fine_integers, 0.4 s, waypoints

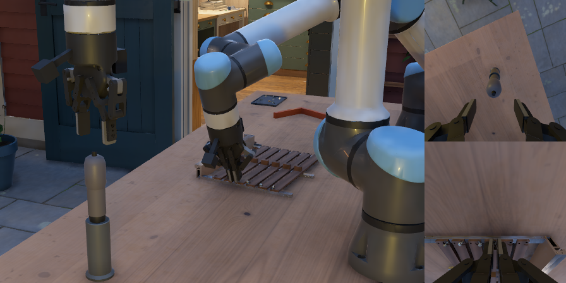R 437 189 40, -6 -38 -92, 99 -14 -1, 6. L 511 643 256, 0 0 -100, 92 -39 0, 63. Camera 13 1418 513, 35 -89 -29, -93 -37 1
43689,18852,3985,21543,18735,-4349,552,51088,64294,25558,-26170,-17305,43,6257

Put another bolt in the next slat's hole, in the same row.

43688,18850,4185,21541,18737,-4346,0,51082,64301,25560,-26171,-17305,44,6257
